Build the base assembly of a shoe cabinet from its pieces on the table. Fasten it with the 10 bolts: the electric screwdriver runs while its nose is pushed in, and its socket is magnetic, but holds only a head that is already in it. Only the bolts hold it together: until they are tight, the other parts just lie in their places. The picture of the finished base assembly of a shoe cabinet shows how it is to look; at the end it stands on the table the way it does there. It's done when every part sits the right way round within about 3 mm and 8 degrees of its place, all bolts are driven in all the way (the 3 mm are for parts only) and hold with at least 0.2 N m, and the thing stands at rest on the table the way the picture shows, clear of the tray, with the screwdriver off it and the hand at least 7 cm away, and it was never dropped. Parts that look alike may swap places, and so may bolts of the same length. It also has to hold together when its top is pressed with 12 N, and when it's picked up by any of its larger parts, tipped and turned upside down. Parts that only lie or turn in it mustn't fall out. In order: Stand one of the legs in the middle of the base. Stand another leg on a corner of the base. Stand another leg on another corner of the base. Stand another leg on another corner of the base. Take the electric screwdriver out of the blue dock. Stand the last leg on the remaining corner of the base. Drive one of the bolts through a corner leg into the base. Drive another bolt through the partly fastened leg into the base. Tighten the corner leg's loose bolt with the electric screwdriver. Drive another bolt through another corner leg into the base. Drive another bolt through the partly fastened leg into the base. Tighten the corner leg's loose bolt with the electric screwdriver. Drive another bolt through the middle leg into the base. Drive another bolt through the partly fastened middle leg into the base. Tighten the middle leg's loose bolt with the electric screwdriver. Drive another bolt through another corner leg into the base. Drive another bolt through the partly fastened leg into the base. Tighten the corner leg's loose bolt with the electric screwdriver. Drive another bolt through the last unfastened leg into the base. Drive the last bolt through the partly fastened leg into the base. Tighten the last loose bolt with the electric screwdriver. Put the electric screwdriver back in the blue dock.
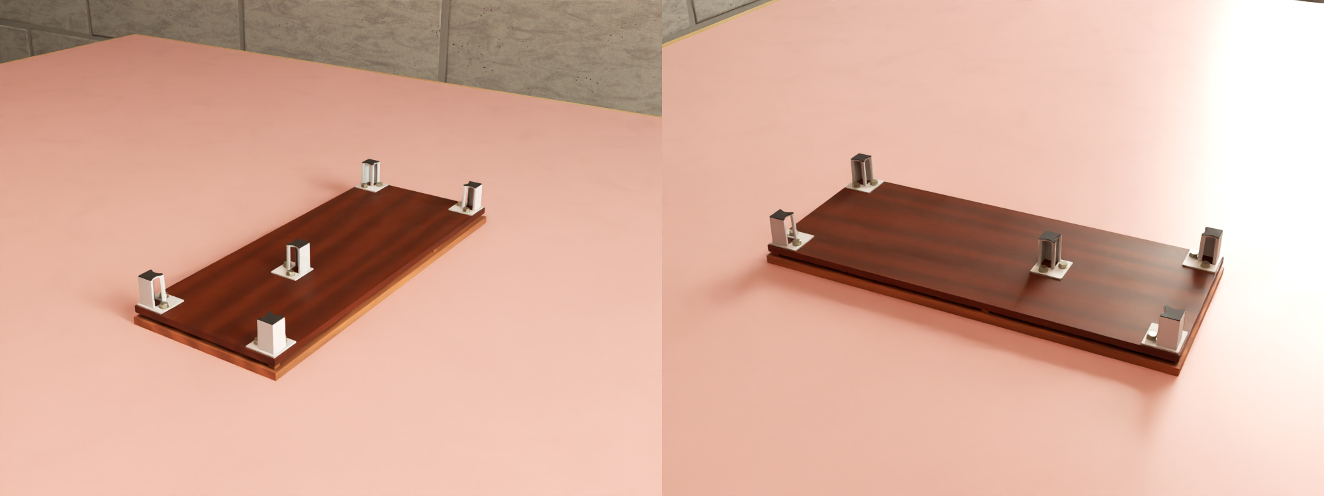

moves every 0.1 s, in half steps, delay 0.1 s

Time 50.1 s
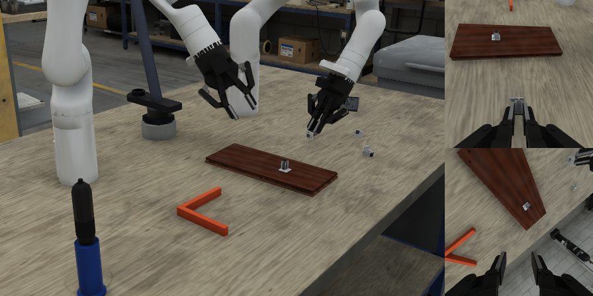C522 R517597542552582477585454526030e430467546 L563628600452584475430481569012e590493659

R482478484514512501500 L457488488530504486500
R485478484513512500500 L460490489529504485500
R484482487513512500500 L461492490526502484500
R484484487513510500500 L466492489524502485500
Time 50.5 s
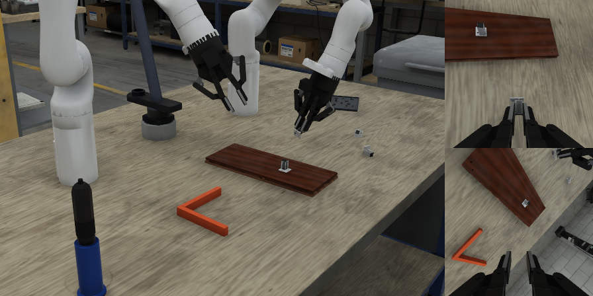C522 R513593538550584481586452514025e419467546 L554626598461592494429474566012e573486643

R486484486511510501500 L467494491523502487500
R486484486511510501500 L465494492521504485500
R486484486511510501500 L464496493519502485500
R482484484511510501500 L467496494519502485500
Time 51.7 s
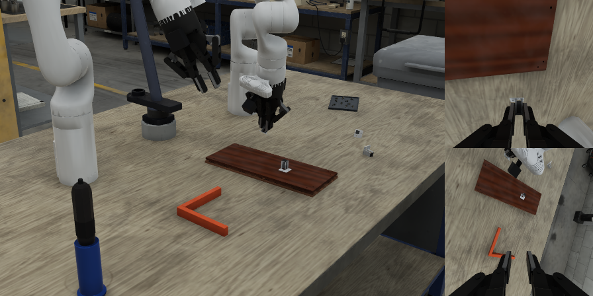C522 R495577523542591497584460463025e394470552 L528625594504591541419478555012e528490610

R428462440538542513500 L434508494527506457500
R426470437538544515500 L429514495528508455500
R420478433536546519500 L432522499526506456500
R417488433536548522500 L444528501519506464500
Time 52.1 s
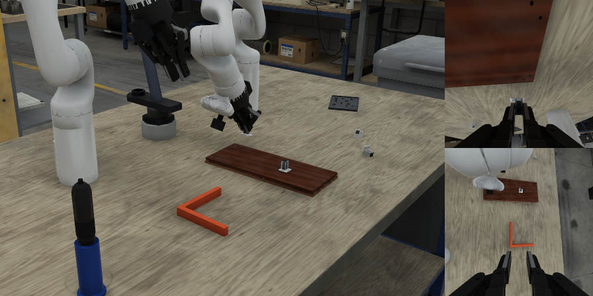C522 R479570511535593510569482430025e395469554 L514627593532576556417494556012e502505597

R416496431534548524500 L464532501513504474500
R415506430534548526500 L481530502507502487500
R412514430533548528500 L491524502
R413524431532548530500 L498514501
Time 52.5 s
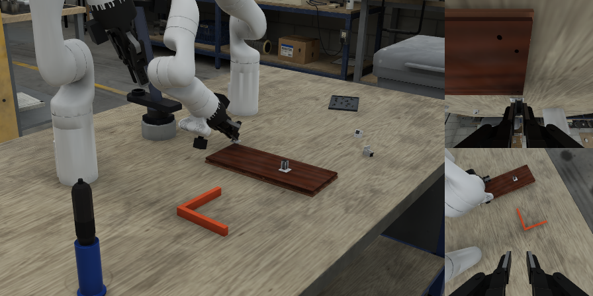C522 R461570497526594523541510409025e414467548 L509633593543568560418501557012e492516592

R415532433531548532500 L500508500
R417542436529546533500
R418548437528546534500
R421554440526546535500
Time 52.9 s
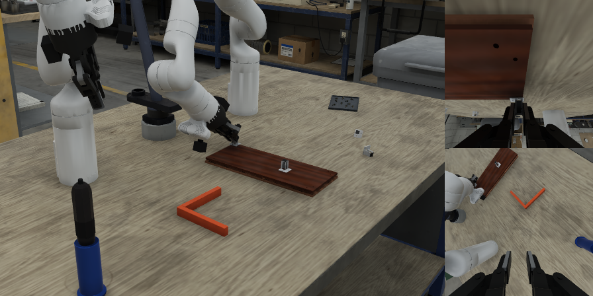C522 R444578483516592535504535406025e439471527 L509634593542568560418501557012e492517591

R424556441523544538500e588564367
R428562443521544539500
R431566443520544540500
R430570446518542542500
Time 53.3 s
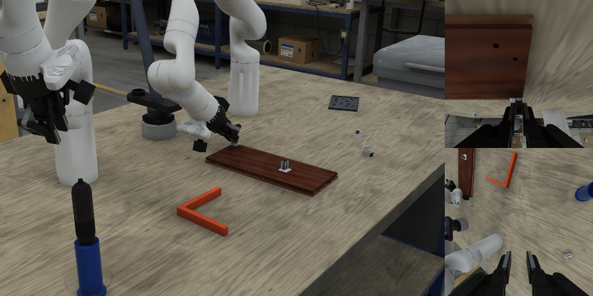C522 R428590471504588547463545419025e454486499 L509634593542568560418501557012e492517591

R436574449517540543500e541606379
R437576451515540544500
R439578454512540544500
R439578454511538545500e514624406
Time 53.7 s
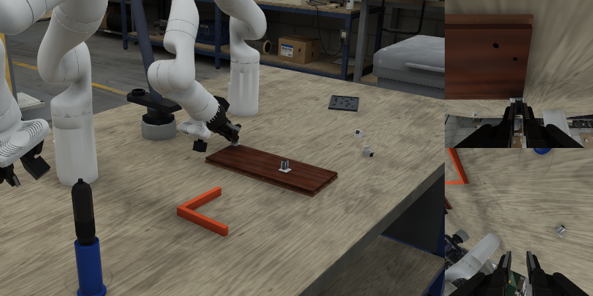C522 R414606461493581558428536440025e460509474 L509634593542568560418501557012e492517591

R445582457511536548500
R449582462509532546500
R451580468507530543500
R461570477503524536500
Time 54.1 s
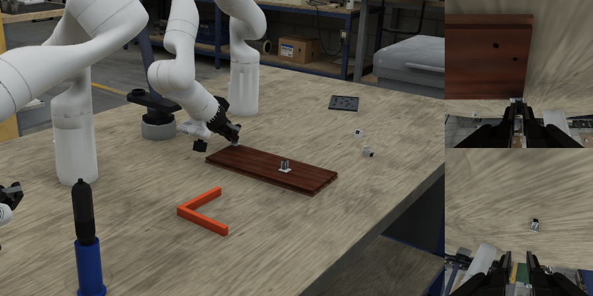C522 R402622453482572567408511463025e460537458 L509634593542568560418501557012e492517591

R473558486502516524500e495578471
R485540494500508513500
R494524499499504506500
R500510500
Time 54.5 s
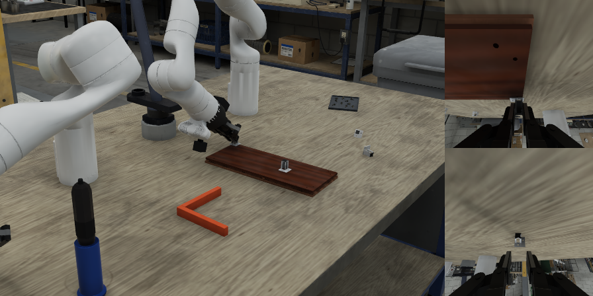C522 R398631452479569570404500471025e459549454 L509634593542568560418501557012e492517591

R500504500
hold
hold
hold
hold
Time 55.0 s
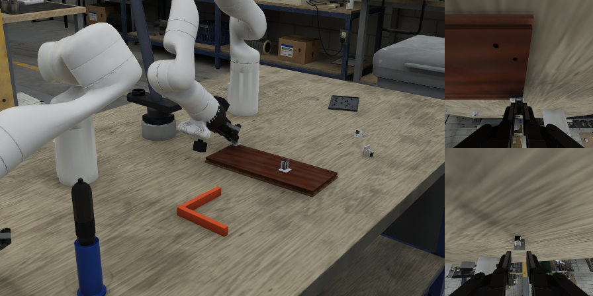C522 R398632452479569569404500471025e459549454 L509634593542568560418501557012e492517591

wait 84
R498502501
R499512506500498500500 L500500497
R502522512 L501500494
R501528514 L501502494
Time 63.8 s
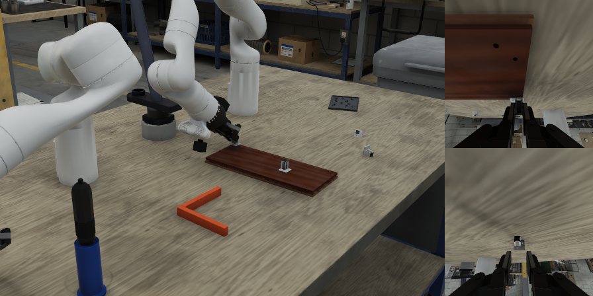C522 R398634452479569569405500470025e460550454 L509634593542568560418501557012e492517591

R497528515
R497522513 L502504499
R499516508500500500475 L502504499
R500508503 L500504500
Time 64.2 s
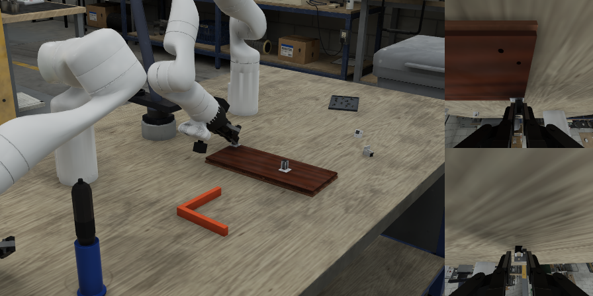C522 R398639455478569569405500470025e461552454 L510635592542568560418501557012e492518591

hold
hold
hold
hold
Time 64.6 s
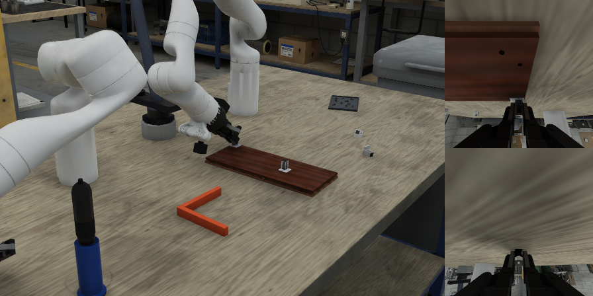C522 R398639456478569569405500470011e461552454 L510635592542568560418501557012e492518591

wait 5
R500496500
R500494500
R500488500
R500486500
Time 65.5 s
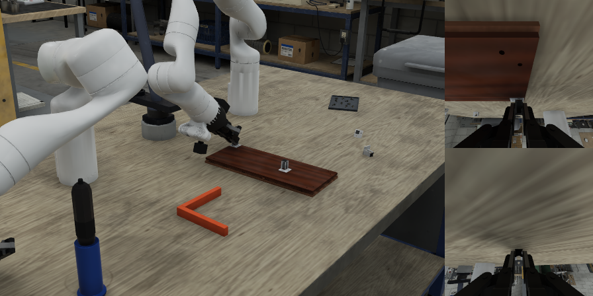C522 R398638456478569569405500470011e461551454 L510635592542568560418501557012e492518591

hold
R500496500
hold
hold
Re405396494 Le534500488
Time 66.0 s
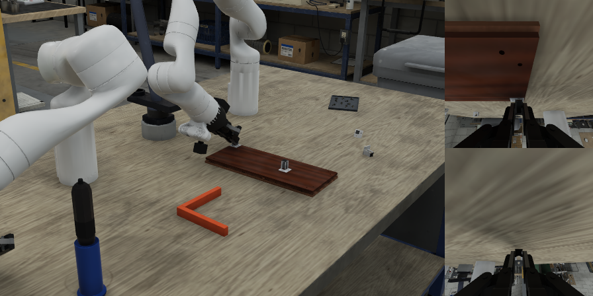C522 R398637455478569569405500470011e461550454 L510635592542568560418501557012e492518591

hold
hold
hold
hold
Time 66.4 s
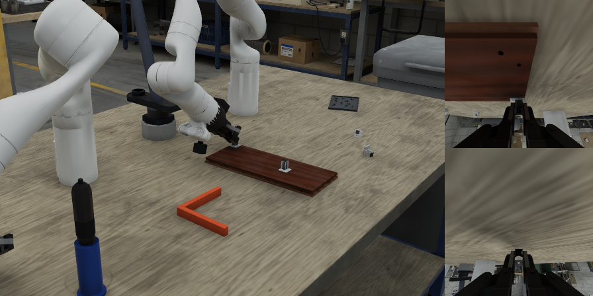C522 R398637456479569569404500470011e449537453 L510635592542568560418501557012e496518589

hold
hold
hold
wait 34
R500498500 L500502500500500500515
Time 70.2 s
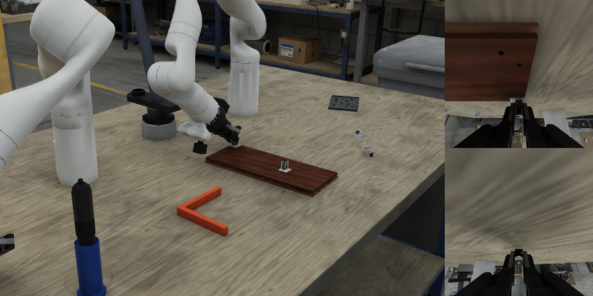C522 R398637455478569569405500470011e449537453 L510635592542568560418501557012e496518589

R501490502502498499500
R504478505502494496500
R512460511502488490500
R520442522503480485500 L500498500
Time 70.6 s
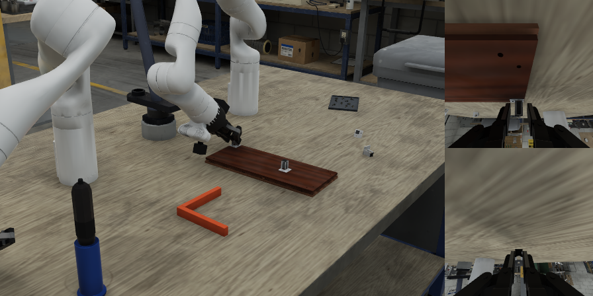C522 R399632457478569569406504466011e449533455 L510635592542568560418501557027e496518589

R530424530507472477500 L500496500
R534414539510464471500 L499492498
R539412545512460470500 L499484496498500501500
R543412550512458467500 L503476495495500504503
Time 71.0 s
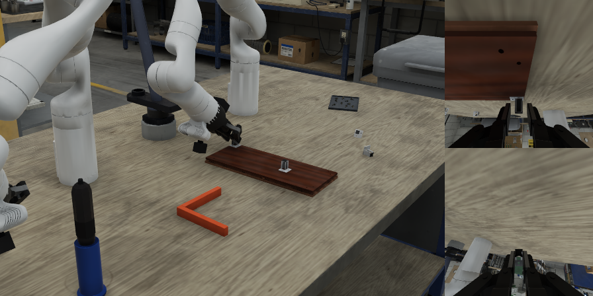C522 R406615464475570567420523445011e452513468 L509633592542568560418501557027e496517590

R544412552515456467500 L517470499491500508503
R546414553515458467500e503418580 L532470508484500513503
R550418555515458467500 L548472518480500516495
R549420558516458469500 L560478523475500520500
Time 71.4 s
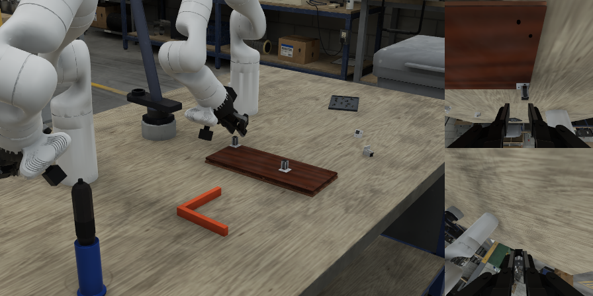C522 R416598475471570565449546427011e452495485 L516627593536577552418500557028e505504598

R552422561516458469500 L567484528474500521500
R554426564518458468500 L570486529472500523500
R557432564518456468500 L571488530472500523500
R558440569519458469500 L574488530469500522500
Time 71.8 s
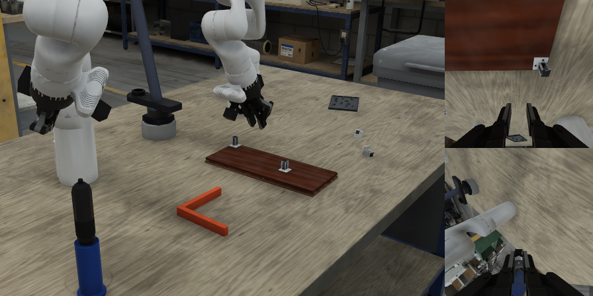C522 R427582488467571563487562423011e448481503 L530625599523591536418498557025e521486614

R562448573520458471500 L572492532470500524500
R563458575520458471500 L571492530472500523500
R569466578520458471500 L561494525475500520500
R570476580520458471500 L553496521478500518500
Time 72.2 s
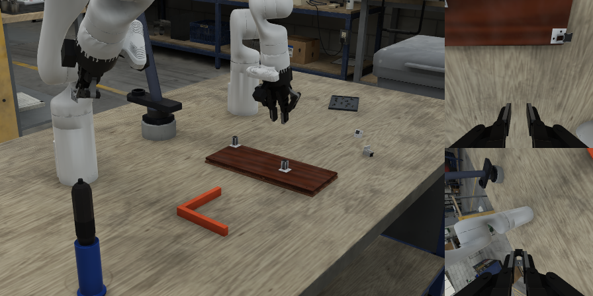C522 R441573504462570561525571434011e444475516 L545623605508598516419497558025e536476633

R571486581520458471500 L550496521481500515500
R571496581522458470500e508494532 L548498521482500512500
R570510580523460471500 L545498518483500511500
R570524580523460471500 L541500516484498513500
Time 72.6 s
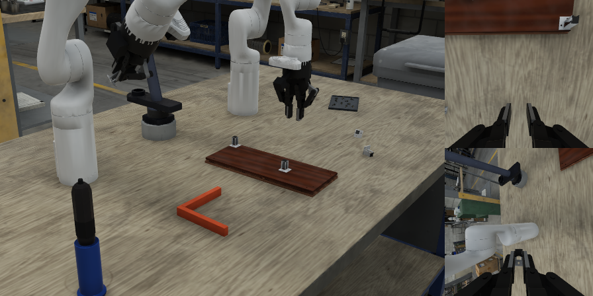C522 R456572522457569558558570459011e446473524 L555622609498600503419497559025e546474645

R570536577524458473500 L537498514486498511500
R568542574524458473500 L535500515486500511500
R564552572524460473500 L535502515486500511500
R561560569524460473500 L535504515486500511500
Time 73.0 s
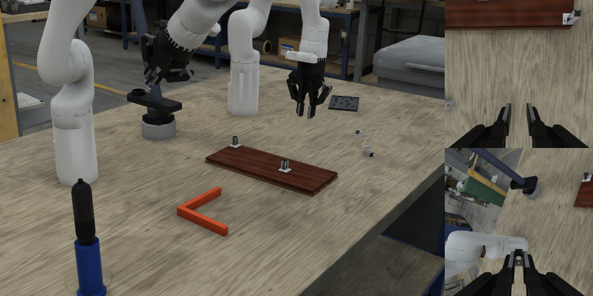C522 R470580538452568556579561493011e454476523 L562622612490599493419497559025e556474655

R558568566524458473500 L538502515486500514500
R555572561524458473500 L542502517484500515500
R555578558527460473500e574542489 L545502518483500514500
R554580557527460473500 L546504519481500515500
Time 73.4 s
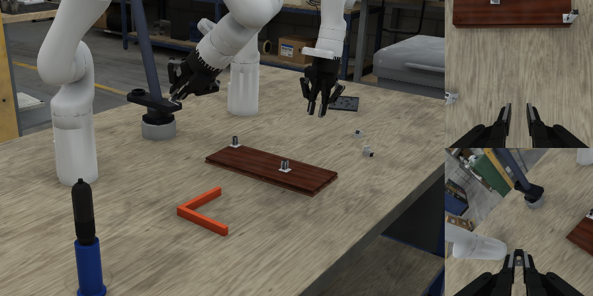C522 R482595552448567553585544529011e469484521 L571622615481597482420496560025e568477667

R552584555527458476500 L552504523480500516500
R550586555527458476500 L560504523477500519500e576546588
R546588550527460476500 L565508527474500521500
R542588546527462476500 L572512532470500524500
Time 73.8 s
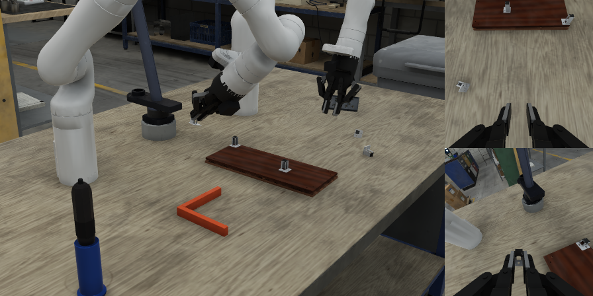C522 R492613564443566549576520562011e487498518 L583623620470589466421496561025e583486685

R536586538525466480500 L580514535467500526500
R529578533520472484500 L585516534467500526500
R520564522513480487500 L582522534467500526500
R514550514507488492500 L570526529470500524500
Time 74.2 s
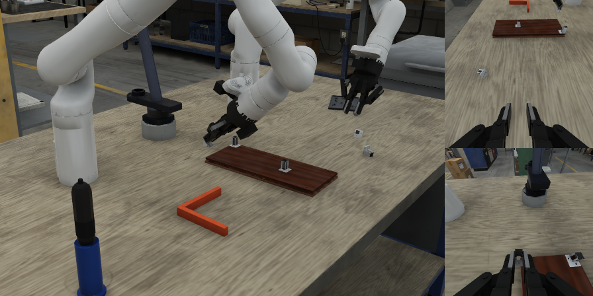C522 R498629571440565546562501578011e499512517 L601625628455572447421496562025e600508707

R507534505e518522506 L550528521478500518500
R501522502502500499500 L529526507486500514500
L513522500493500508500
R499506498 L502516499
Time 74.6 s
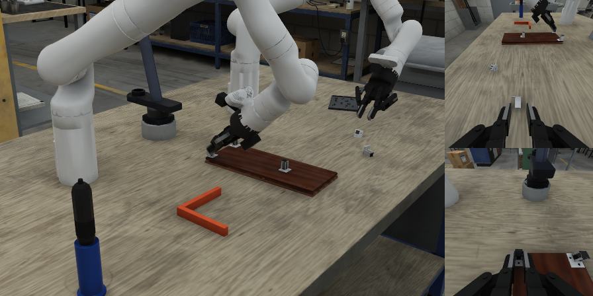C522 R499634572440565546560499580011e502516517 L608630631449561439421496562025e608525714

L497506497
R500500500
hold
hold
L500500500
